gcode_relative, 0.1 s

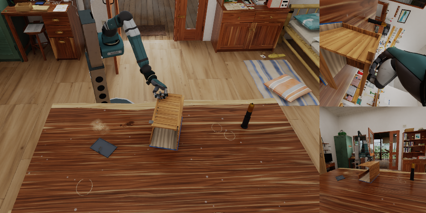R 218 -711 210, -37 -80 -47, 89 -45 7, 0, tips 17 38 106, 19 54 108, 7 43 72. Base. Camera -212 -1828 1282, 26 68 -69, 94 -35 1

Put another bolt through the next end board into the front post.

G91 G1 X0.0 Y0.0 Z0.0 A0.0 B0.0 C0.0 S14.5
M100 (thumb) 0.0 -4.8 0.5
M100 (index) -0.6 6.4 0.0
M100 (middle) 0.0 0.0 1.4
